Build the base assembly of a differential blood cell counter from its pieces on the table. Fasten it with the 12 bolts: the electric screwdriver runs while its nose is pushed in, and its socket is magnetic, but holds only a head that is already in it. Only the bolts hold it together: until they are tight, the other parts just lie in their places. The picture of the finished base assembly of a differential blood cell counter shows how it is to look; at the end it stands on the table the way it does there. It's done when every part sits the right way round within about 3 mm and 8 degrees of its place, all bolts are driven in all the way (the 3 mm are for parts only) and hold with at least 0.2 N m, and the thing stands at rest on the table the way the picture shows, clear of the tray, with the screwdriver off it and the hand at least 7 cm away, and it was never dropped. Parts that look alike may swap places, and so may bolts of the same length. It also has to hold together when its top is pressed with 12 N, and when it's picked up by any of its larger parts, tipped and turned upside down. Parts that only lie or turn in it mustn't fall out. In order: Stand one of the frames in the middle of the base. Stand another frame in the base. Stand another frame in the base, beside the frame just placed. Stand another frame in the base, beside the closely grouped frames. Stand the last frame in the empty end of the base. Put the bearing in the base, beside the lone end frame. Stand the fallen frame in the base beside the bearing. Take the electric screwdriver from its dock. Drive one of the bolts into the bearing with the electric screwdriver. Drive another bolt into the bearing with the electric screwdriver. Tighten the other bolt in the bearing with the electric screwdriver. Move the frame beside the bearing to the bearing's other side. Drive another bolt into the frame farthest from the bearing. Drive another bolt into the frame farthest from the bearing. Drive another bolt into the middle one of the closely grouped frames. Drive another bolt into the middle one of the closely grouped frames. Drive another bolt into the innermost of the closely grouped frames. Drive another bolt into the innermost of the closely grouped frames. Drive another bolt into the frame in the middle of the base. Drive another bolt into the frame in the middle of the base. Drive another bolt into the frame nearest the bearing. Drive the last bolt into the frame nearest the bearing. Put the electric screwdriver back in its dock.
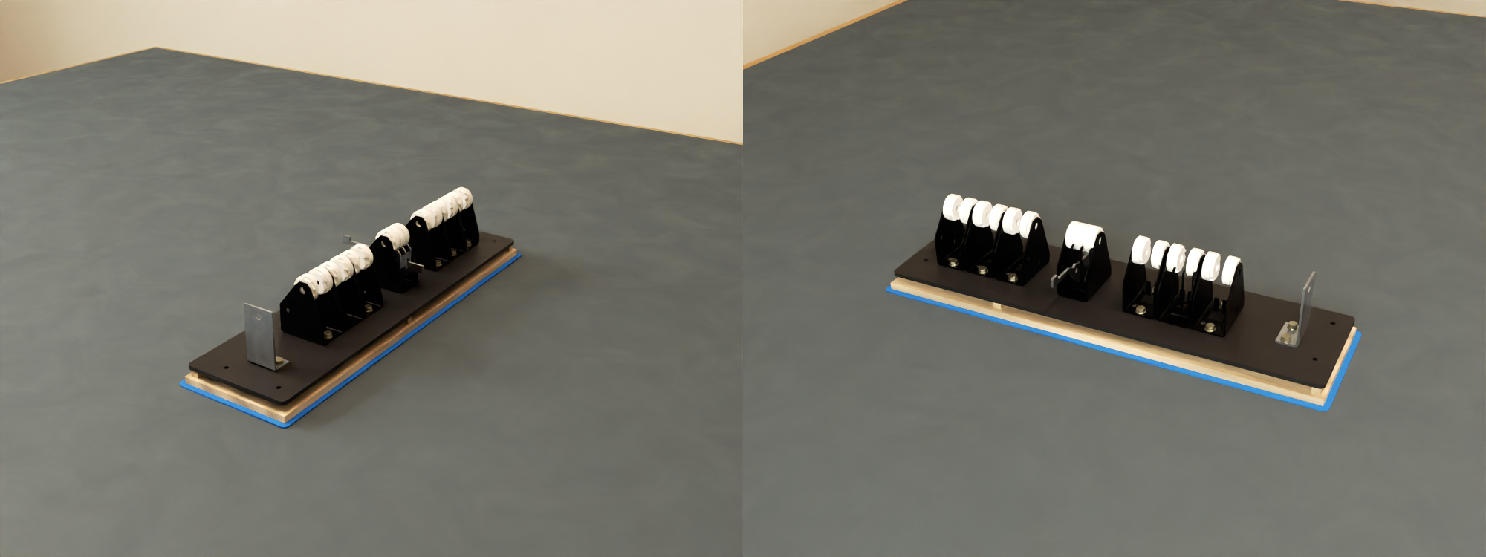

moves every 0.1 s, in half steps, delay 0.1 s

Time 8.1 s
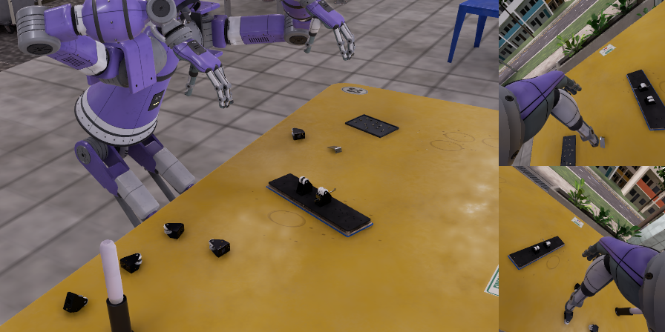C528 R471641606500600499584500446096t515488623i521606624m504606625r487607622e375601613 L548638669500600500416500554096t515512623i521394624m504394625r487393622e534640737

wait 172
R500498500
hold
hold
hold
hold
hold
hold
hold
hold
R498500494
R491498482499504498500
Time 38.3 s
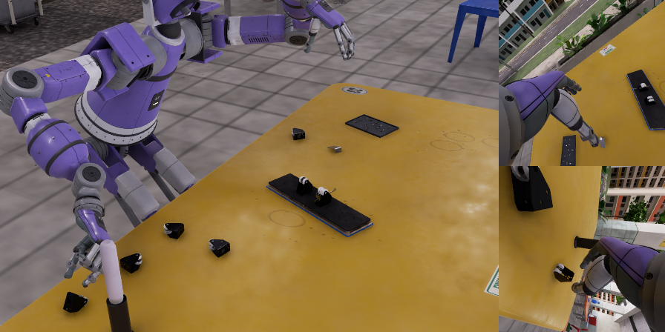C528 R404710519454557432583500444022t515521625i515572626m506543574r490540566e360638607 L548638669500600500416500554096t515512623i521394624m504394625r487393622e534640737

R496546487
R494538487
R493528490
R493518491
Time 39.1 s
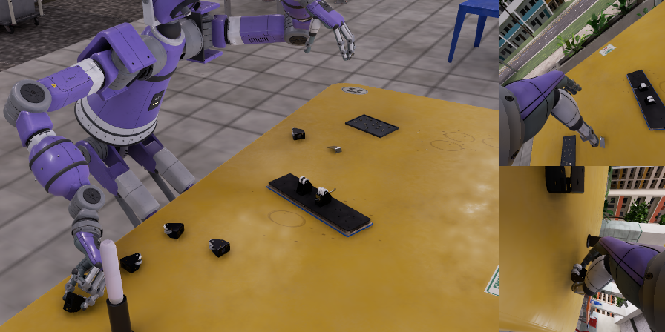C528 R402718516454557432583500444022t515521625i515572626m506543574r490540566e363644604 L548638669500600500416500554096t515512623i521394624m504394625r487393622e534640737

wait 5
Rt500506500i500495500
Ri500494500
Rt500506500i500494500
Rt500505500i500494500
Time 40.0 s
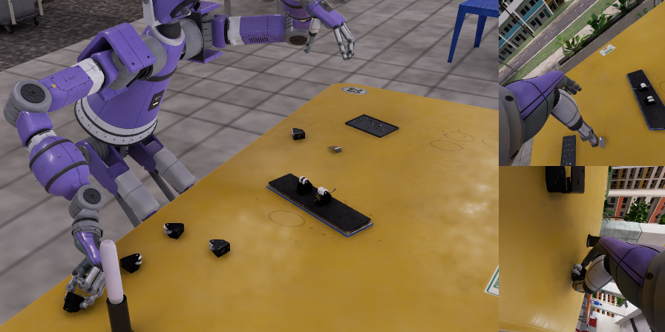C528 R402718516454557432583500444013t515527625i515566626m506543574r490540566e363643604 L548638669500600500416500554096t515512623i521394624m504394625r487393622e534640737

Rt500505500i500494500
Rt500505500i500494500
Rt500502499i500496499
Rt500506498i501492498m500500499r500500499
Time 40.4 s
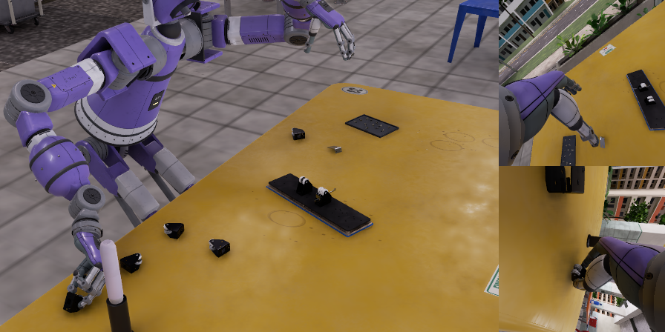C528 R402718516454557432583500444010t515529625i515563626m506543574r490540566e363643604 L548638669500600500416500554096t515512623i521394624m504394625r487393622e534640737

Rt501511497i502489496m500500497r500500497
Rt501511497
Rt501512497i502489497m500500497r500500497
Ri501490497m500500497r500500497
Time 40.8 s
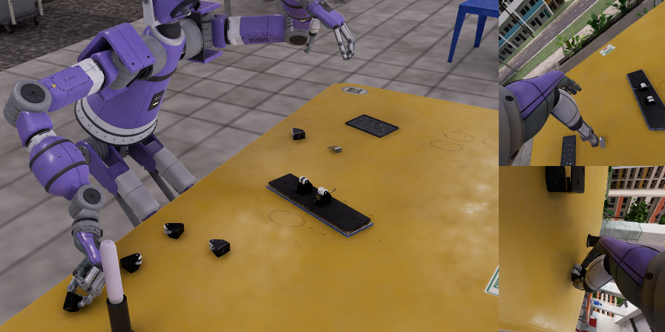C528 R402718516454557432583500444009t515529624i516562625m506543571r490540563e363643604 L548638669500600500416500554096t515512623i521394624m504394625r487393622e534640737

Rm500500497
Rm500500497r500500497
Rm500500497r500501497
Rm500500497
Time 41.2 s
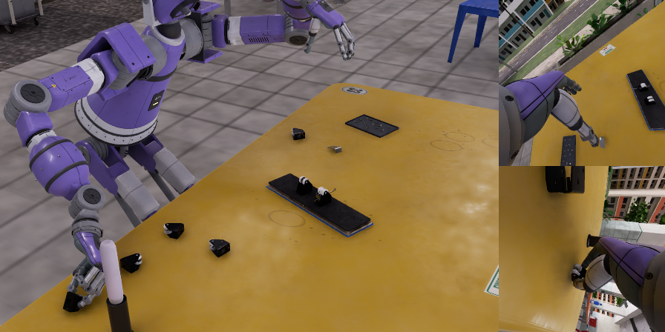C528 R402718516454557432583500444009t515529624i515562626m506544567r490540559e363643604 L548638669500600500416500554096t515512623i521394624m504394625r487393622e534640737

Rm500500497r500501498
Rm500500497r500501498
Rm500501498
Rr500501499
Rm500501499r500501499
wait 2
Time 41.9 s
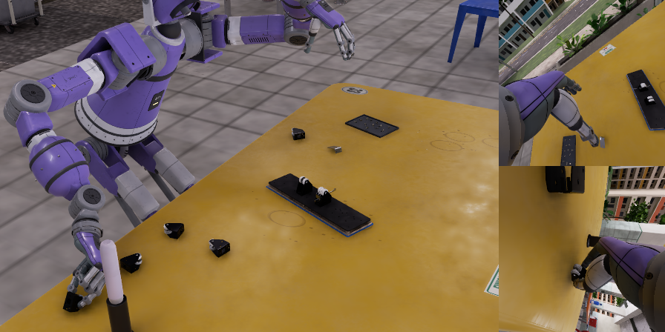C528 R402718516454557432583500444009t515529624i515562626m506545563r490543555e363643604 L548638669500600500416500554096t515512623i521394624m504394625r487393622e534640737

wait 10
R500488500
R500472500
R514458515507500494500
R536454534515502487500
R555454549522506481500e485480513
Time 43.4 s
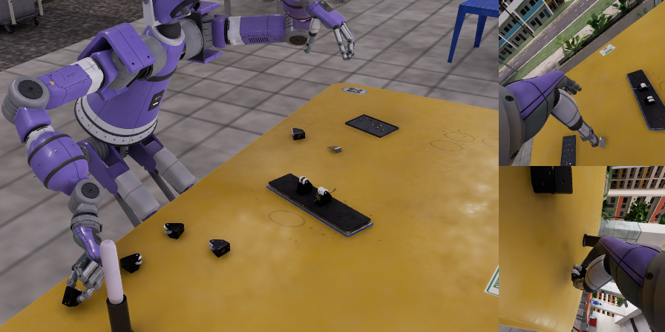C528 R404713518456560434583500444009t515529624i515562626m506545563r490543555e361639606 L548638669500600500416500554096t515512623i521394624m504394625r487393622e534640737

R566460558527506478500
R570466564531506477500
R568472564531506477500
R568480564533504476500
